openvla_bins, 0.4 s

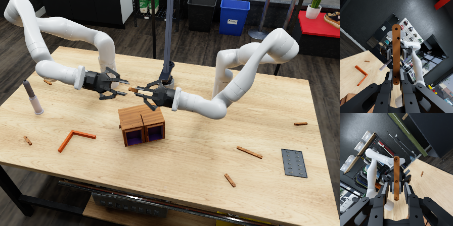R -186 -100 1054, 97 22 -9, -22 98 3, 34. L -115 -84 1081, -97 -22 9, 22 -98 -3, 13. Camera 1046, 1 -71 -70

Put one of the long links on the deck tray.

143 131 126 128 130 128 101 128 128 128 128 128 128 0
